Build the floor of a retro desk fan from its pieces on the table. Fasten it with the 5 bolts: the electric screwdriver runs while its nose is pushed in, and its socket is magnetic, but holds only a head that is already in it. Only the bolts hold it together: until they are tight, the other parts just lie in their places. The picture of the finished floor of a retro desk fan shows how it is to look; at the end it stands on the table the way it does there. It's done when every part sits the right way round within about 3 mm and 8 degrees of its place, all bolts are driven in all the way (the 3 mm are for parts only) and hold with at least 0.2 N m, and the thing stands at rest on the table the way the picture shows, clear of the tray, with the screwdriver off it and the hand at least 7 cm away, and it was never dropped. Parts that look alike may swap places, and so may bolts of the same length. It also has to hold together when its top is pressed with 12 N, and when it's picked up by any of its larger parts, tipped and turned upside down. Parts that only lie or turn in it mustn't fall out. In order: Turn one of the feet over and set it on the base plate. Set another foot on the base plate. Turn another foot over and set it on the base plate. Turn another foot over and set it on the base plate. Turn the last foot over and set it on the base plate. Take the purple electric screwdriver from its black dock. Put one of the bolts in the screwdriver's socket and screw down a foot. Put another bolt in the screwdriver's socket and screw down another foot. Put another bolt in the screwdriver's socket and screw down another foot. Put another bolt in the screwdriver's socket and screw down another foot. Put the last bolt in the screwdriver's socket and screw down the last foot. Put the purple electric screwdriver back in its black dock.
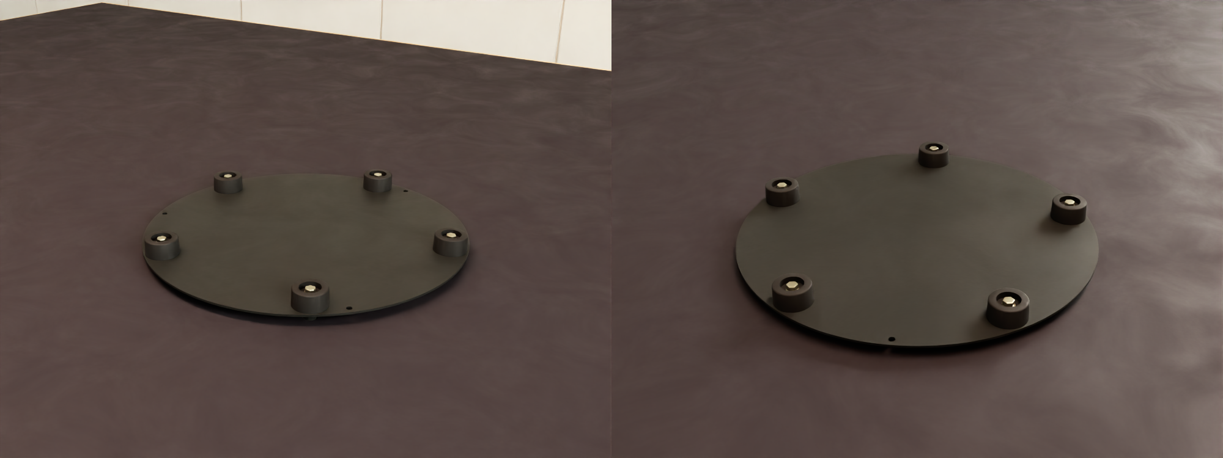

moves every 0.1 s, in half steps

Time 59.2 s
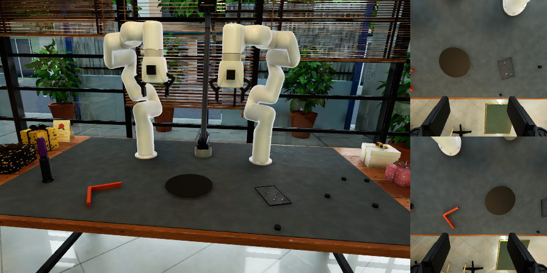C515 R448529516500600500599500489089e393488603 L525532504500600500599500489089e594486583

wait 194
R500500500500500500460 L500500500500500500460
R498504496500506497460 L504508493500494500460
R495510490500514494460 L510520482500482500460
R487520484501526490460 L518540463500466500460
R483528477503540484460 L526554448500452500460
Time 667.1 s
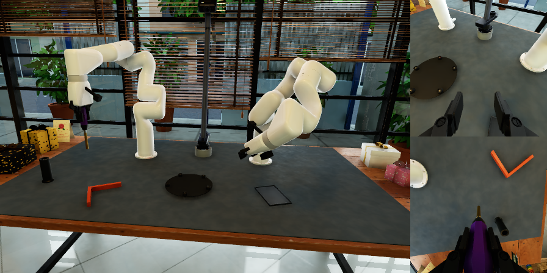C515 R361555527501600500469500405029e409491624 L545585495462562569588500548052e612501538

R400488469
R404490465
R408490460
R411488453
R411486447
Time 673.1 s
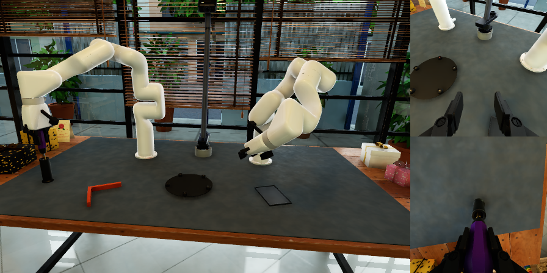C515 R323579510501600500469500405029e406488570 L545585495462562569588500548052e612501538

R501528498
R500518500
R499510502
hold
hold
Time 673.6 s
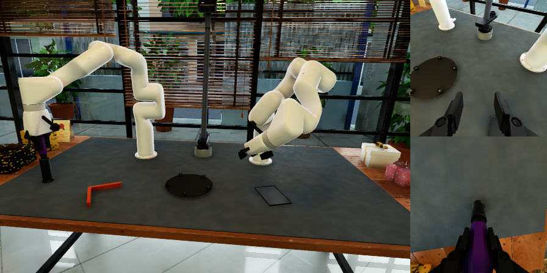C515 R324584510501600500470500405029e406489568 L545585495462562569588500548052e612501538

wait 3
R500500500
R500504500
R500508500
R500508500
R500504500
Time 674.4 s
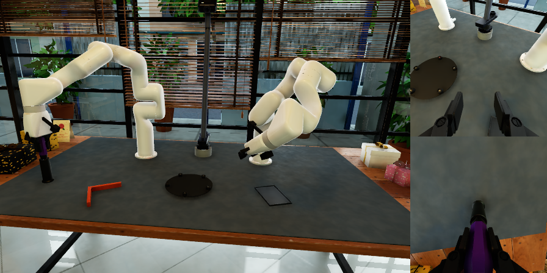C515 R323586510501600500469500405029e406489567 L545585495462562569588500548052e612501538

R500504500
R500504500
R500504500
R500504500
R500506500
R500508500
R500498500
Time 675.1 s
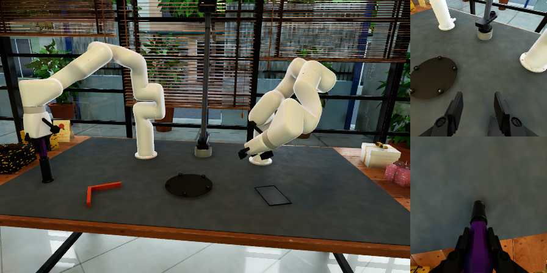C515 R323586510501600500469500405029e406490567 L545585495462562569588500548052e612501538

hold
hold
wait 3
R500498500500500500522
R500500500
hold
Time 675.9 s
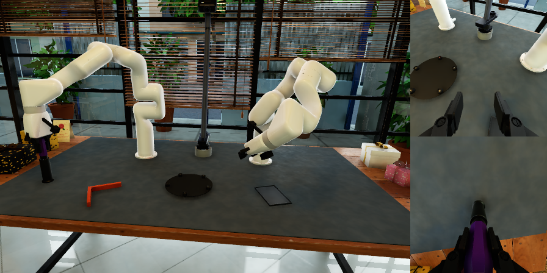C515 R323586510501600500470500405034e406489567 L545585495462562569588500548052e612501538

hold
hold
hold
hold
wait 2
R500490500
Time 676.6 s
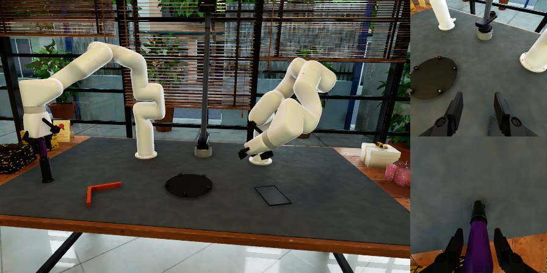C515 R323586510501600500469500405051e406489567 L545585495462562569588500548052e612501538

R500476500
R498456499
R498446499
R497436497
R499436502
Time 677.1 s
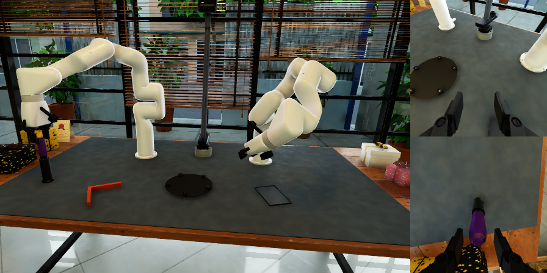C515 R323573510501600499470500405051e406488572 L545585495462562569588500548052e612501538

R499442502
R502458501
R501470498
R501478498
R500488500
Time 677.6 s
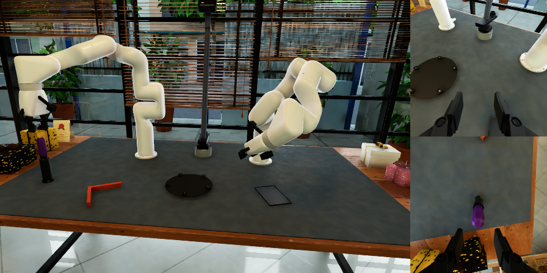C515 R323563510501600500469500405051e406487575 L545585495462562569588500548052e612501538

hold
hold
R500500500
hold
hold
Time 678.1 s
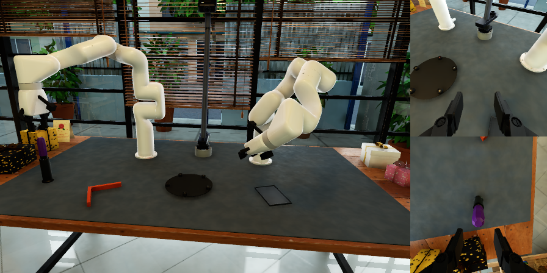C515 R323563510501600500469500405051e406487575 L545585495462562569588500548052e612501538

hold
hold
hold
hold
hold
